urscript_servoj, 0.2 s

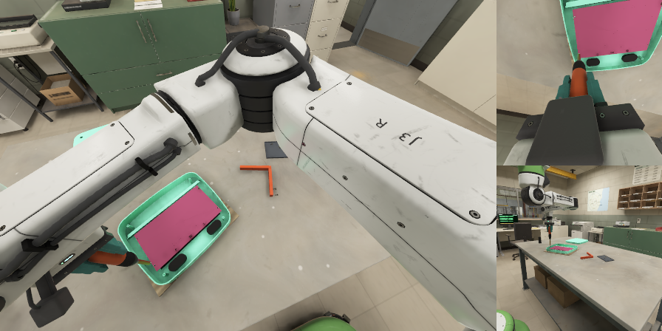R joints -7 89 -98 108 87 -82 86, 641 422 984, -1 0 -100, 50 -87 -1, 30. Torso joints 462. Base. Head -20 56. Camera 509 171 1370, 52 -19 -83, -34 -94 0
servoj([-0.1253, 1.5578, -1.7082, 1.8882, 1.5254, -1.4388, 1.4930])
rq_move(174)
set_torso([0.462])
set_base([0.000, 0.000, 0.0000])
set_head([-0.3465, 0.9788])

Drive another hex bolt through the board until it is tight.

servoj([-0.1251, 1.5588, -1.7068, 1.8886, 1.5268, -1.4400, 1.4931])
rq_move(254)
